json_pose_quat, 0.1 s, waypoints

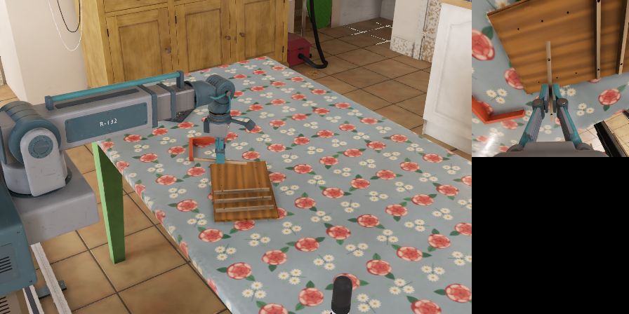R 589 60 69, -1 1 -100, -63 -77 0, 5. Base. Camera -121 -1232 914, 44 75 -50, 86 -52 -2
{"arm": {"position": [0.589, 0.060, 0.069], "rotation": [0.002, -0.941, 0.337, 0.006], "gripper": 0.005}, "base": [0.000, 0.000, 0.000]}

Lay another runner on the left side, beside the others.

{"arm": {"position": [0.605, -0.002, 0.057], "rotation": [0.003, -0.967, 0.254, 0.003], "gripper": 0.000}}
